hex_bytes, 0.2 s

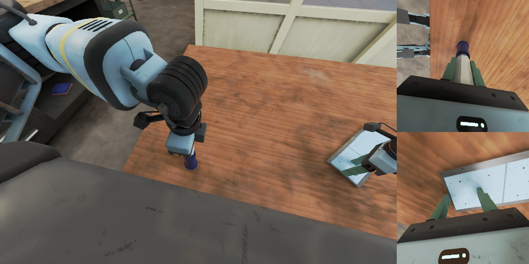R 533 455 138, -3 100 -1, 84 3 54, 64. L -28 342 159, 0 100 0, 21 0 98, 30. Base. Camera 1238, 0 85 53, 100 0 0

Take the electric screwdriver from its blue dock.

80D7F37538027FB79C6B9807801716800800800DE5800800800
